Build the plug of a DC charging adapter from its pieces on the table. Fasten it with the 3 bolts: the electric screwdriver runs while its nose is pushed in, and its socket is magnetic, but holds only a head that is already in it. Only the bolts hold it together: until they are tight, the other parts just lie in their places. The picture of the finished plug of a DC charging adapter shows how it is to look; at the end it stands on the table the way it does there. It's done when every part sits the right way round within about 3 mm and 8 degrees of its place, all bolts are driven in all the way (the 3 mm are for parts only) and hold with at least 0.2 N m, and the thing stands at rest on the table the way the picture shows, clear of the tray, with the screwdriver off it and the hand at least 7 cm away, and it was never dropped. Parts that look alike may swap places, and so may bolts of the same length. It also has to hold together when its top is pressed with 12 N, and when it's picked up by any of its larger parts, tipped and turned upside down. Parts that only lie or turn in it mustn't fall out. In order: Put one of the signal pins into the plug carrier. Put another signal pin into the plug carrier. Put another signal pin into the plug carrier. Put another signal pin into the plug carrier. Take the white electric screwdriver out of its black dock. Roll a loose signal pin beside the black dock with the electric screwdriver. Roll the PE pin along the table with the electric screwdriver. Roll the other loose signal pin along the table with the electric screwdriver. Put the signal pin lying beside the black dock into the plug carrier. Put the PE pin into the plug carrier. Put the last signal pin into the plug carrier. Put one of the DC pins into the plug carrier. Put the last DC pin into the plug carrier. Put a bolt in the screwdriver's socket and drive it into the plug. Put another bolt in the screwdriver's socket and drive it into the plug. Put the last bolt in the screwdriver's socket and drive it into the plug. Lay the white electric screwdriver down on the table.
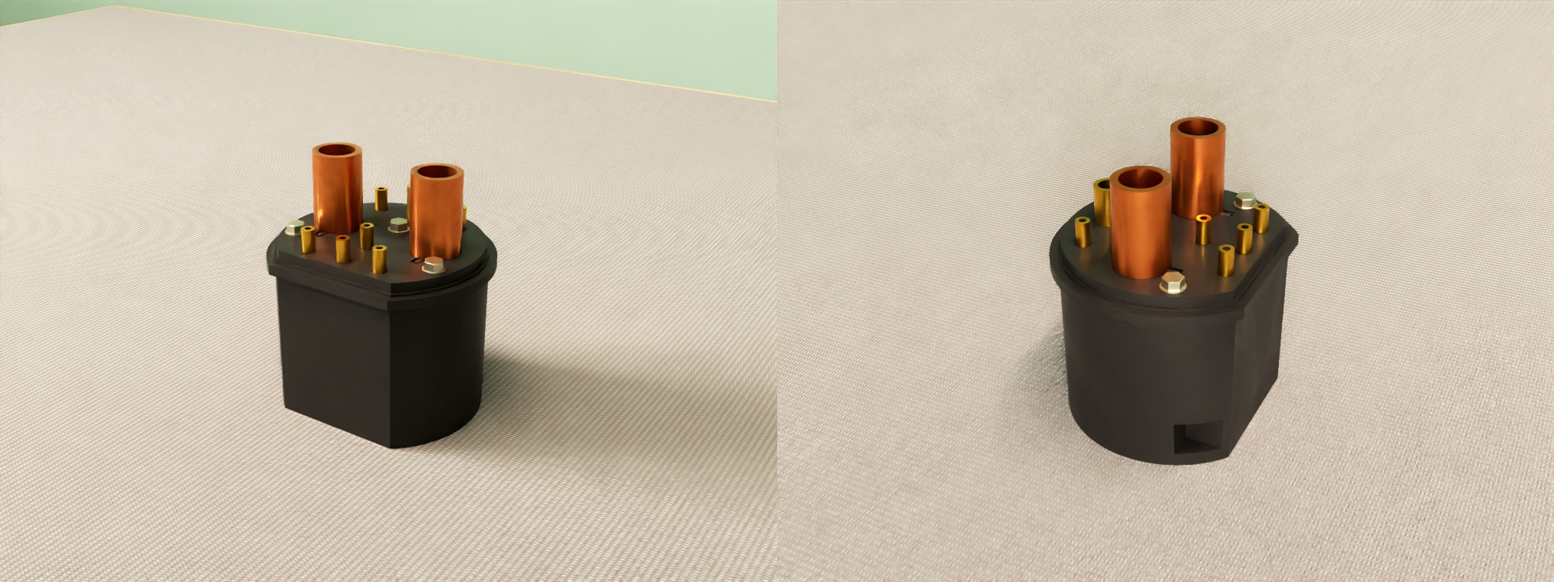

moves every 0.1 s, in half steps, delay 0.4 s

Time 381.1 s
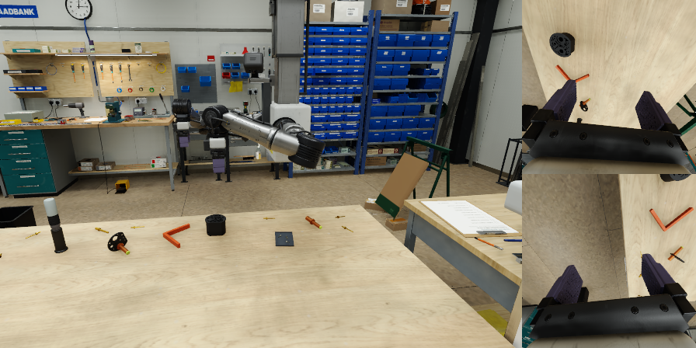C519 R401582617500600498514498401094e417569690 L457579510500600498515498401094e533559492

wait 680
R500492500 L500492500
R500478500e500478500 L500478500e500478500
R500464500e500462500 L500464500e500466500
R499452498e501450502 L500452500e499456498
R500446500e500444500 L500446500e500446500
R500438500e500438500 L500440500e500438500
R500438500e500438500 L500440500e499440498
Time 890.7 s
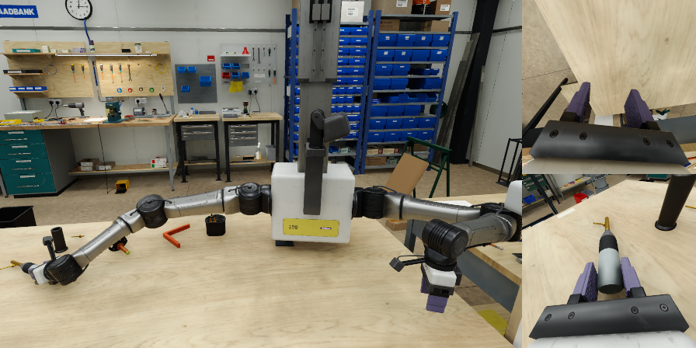C519 R299662476417532545548500588037e392623513 L605638409501600502527498596056e672605451

R499498487
R499498487
R499496487
R498496488
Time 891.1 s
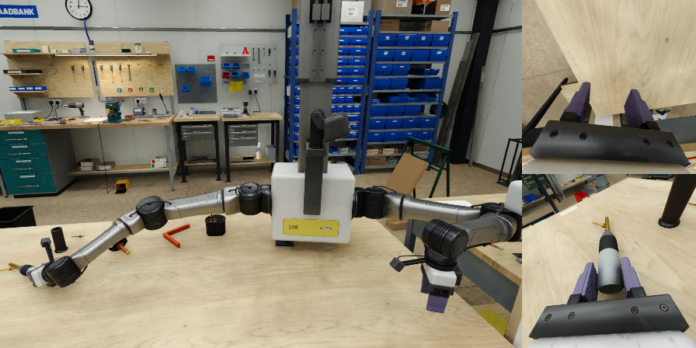C519 R299662473417533545547500588037e392623511 L605638409501600502527498596056e672605452

R498496488
R499498487
R498496488
R498498488
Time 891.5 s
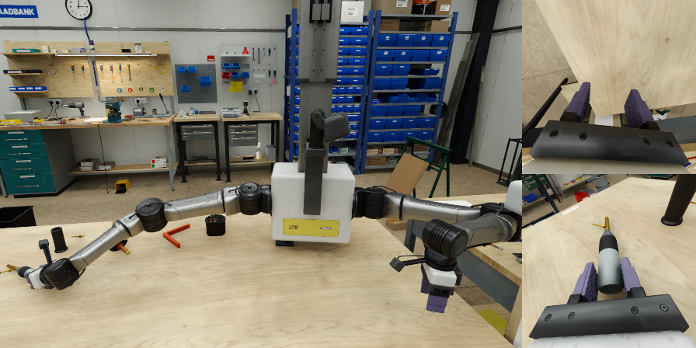C519 R299662470417533545547500588037e393624508 L605638409501600502527498596056e672605452

R498498485
R498498485
R499496487501498502500
R499498487501496502500
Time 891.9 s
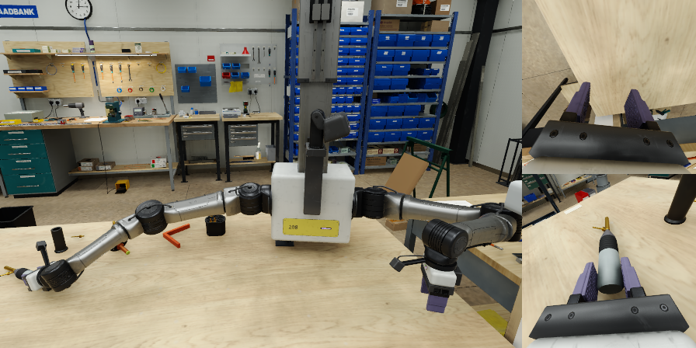C519 R299662468417533545547500588037e393625505 L605638409501600502527498596056e672605451

R497498486501492502500
R497498486501490502500
R493496488499488503500
R490498490499488503500
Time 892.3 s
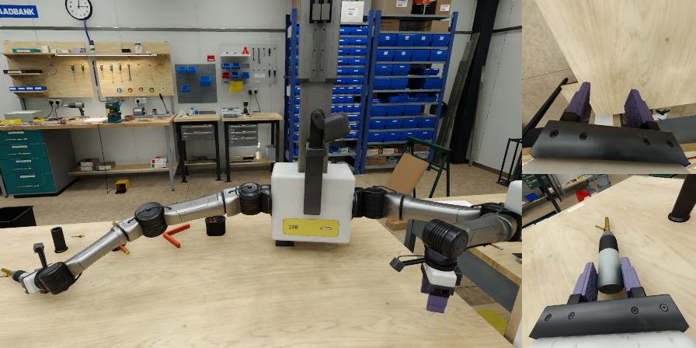C519 R299662465416533544546500589037e394626502 L605638408501600502527498596056e672605452

R490496494501490502500
R493494499501492502500
R495486503
R497478506501498502500
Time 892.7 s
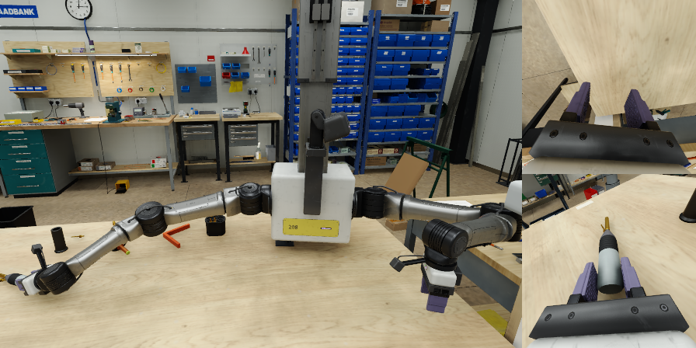C519 R298662462413533537539500592037e394625502 L605638409501600502527498596056e672605452

R502472503
R510472501
R524476502
R540482505
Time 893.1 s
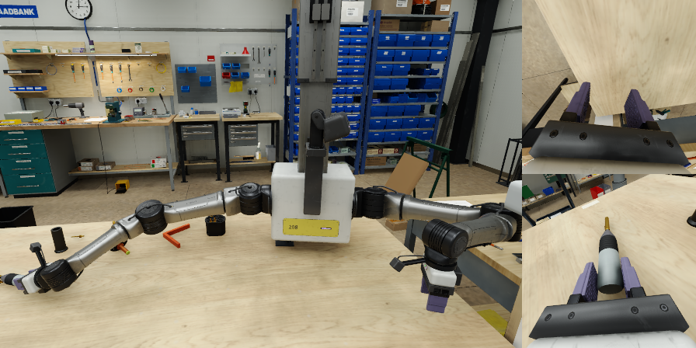C519 R297661462411533533535500594037e393625505 L605638409501600502527498596056e672605452

R542486506
R533488507
R521492504
hold
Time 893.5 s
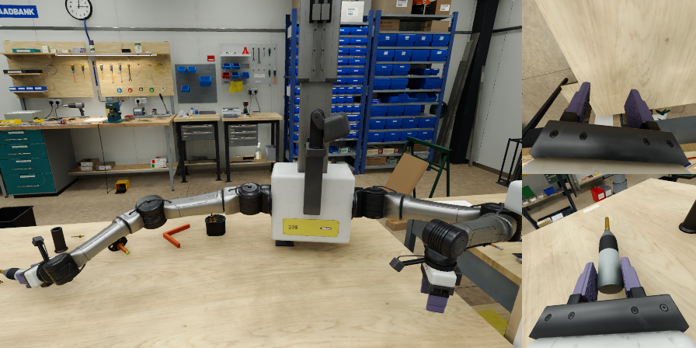C519 R301656462411533532534500594037e392622510 L605638408501600502527498596056e672605452

hold
hold
hold
hold
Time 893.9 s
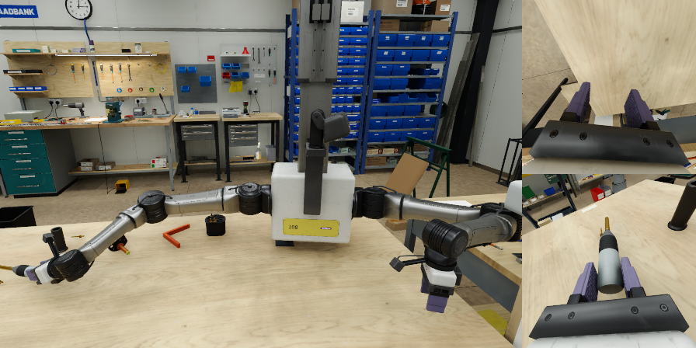C519 R308654464411533532534500594037e391620517 L605638409501600502527498596056e672605452

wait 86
R500490500501504502500
R503482501501508502500
R506468499499514503500
R510454501500524504500
R512444500501530502500e505488460
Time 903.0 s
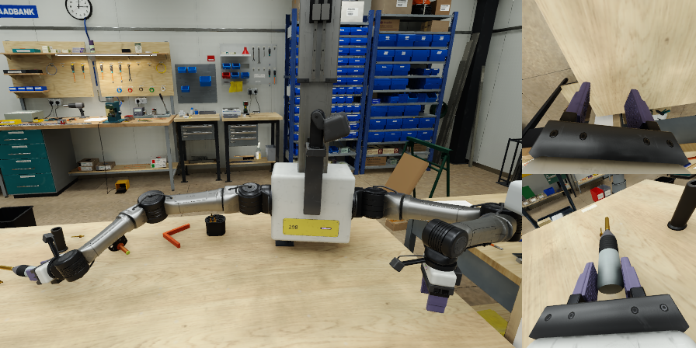C519 R308654464411533533535500594037e391620517 L605638409501600502527498596056e672605452

R511438499501532502500
R512436498501530502500
R514442497501530502500
R512452498501526502500e511482455
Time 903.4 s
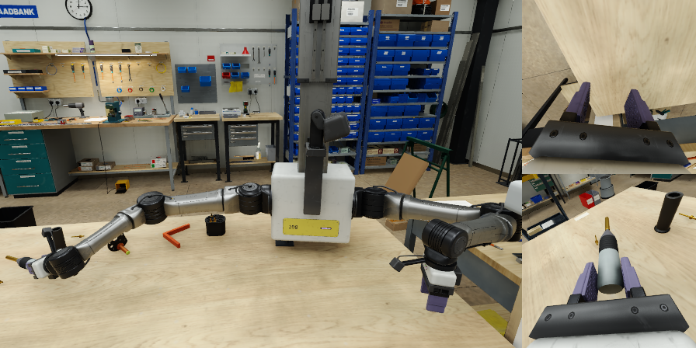C519 R310647464417532545548500588037e391619514 L605638409501600502527498596056e672605452

R508466498501516502500 Le500506500
R504480500502508503500e505488484
R500492500 Le500504500
Re501492497
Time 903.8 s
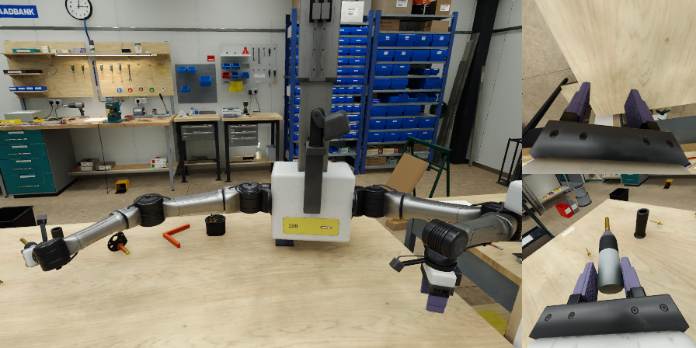C519 R313634464430533563567500575037e393617503 L605638409501600502527498596056e672604451

Le500508500
Re500492500
Le500508500
Re501492497
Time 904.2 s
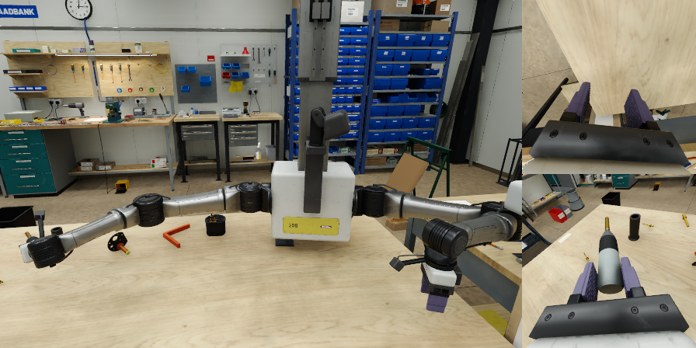C519 R314631464433532567571500571037e394615499 L605639409501600502527498596056e672604452

Le500508500
Re500494500
Le498508501
Re501492497
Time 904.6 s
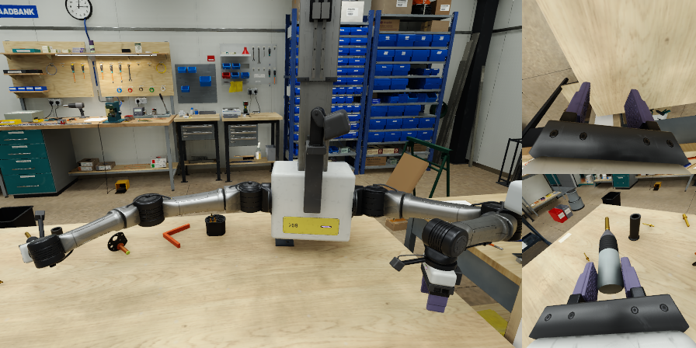C519 R313631464433532567571500571037e394614499 L605638408501600502527498596056e672604452

Le500508500
Re500492500
Le500508500
Re501492497
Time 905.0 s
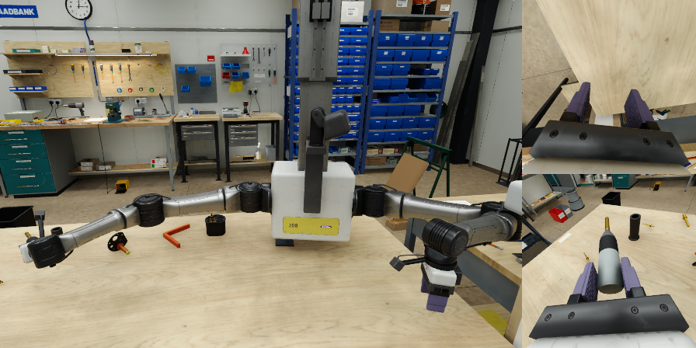C519 R313631464433532567571500571037e394615499 L605638409501600502527498596056e672604452

Le500508500
Re500492500
Le498508501
Re501492497
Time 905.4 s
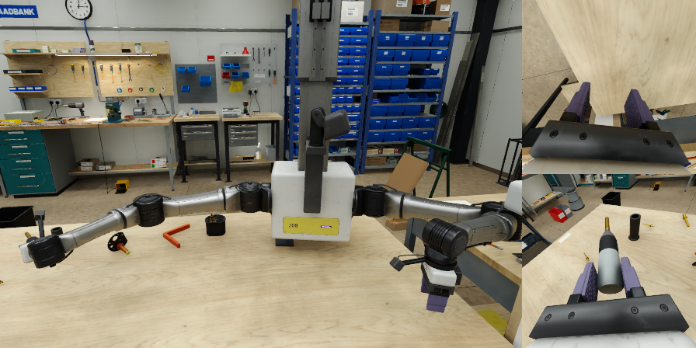C519 R314631464433532567571500571037e394615499 L605638409501600502527498596056e672604452

Le500508500
Re500492500
Le500508500
Re501492497
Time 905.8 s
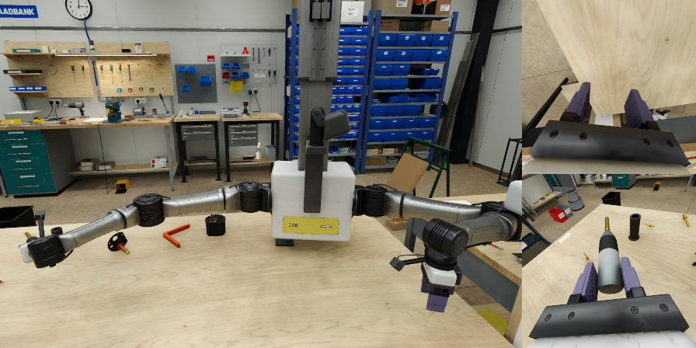C519 R313631464433532567571500571037e394615499 L605638408501600502527498596056e672604452

Le500508500
Re500492500
Le498508501
hold
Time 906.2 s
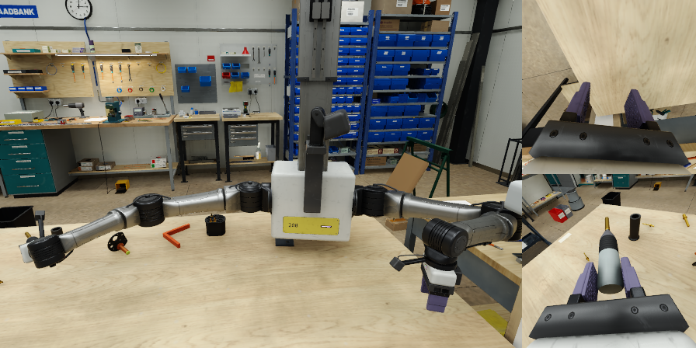C519 R314631464433532567571500571037e394615499 L605638409501600502527498596056e672604452

B499500493
B497499480
B495499465
B493498451
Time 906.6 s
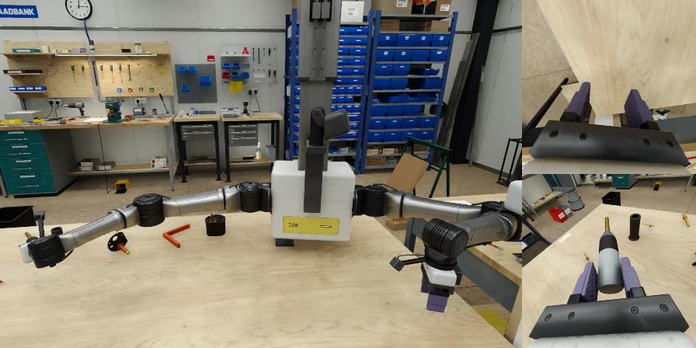C519 R314631464433532567571500571037e394615499 L605638409501600502527498596056e673604452

B491497440
B490497433
B490496429
B490495429
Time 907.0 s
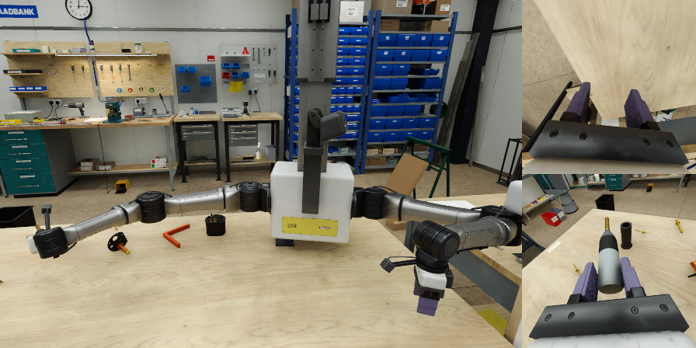C519 R309631482438532571576500566037e393616508 L596638406501600502534498594056e668605446

B490495432
B492495438
B494495448
B495497460
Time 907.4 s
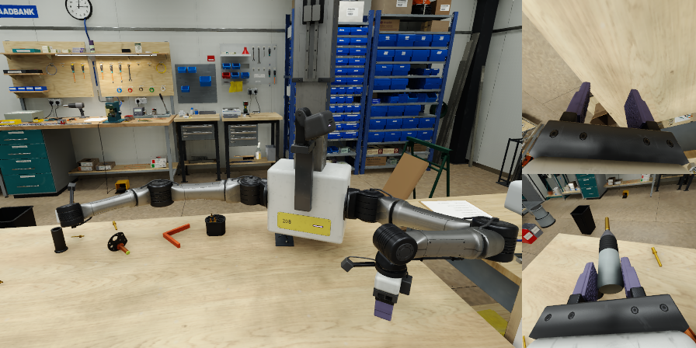C519 R304631536454532583587500549037e391616542 L569638403502600502552498585056e649605427

B497498475
B499499489
hold
hold
